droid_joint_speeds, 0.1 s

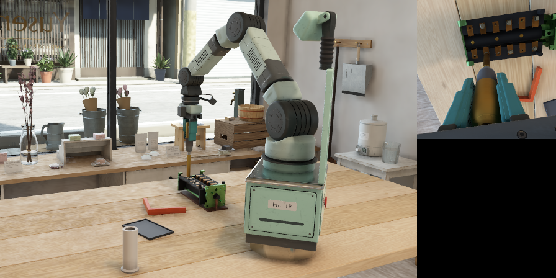R joints 48 40 11 89 -9 51 -78, 410 -379 236, 0 0 -100, -70 72 0, 30. Camera -153 1513 623, 25 -95 -20, -97 -26 3

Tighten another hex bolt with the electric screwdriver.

[-0.02, 0.02, 0.00, -0.03, 0.00, 0.01, 0.01, 0.79]
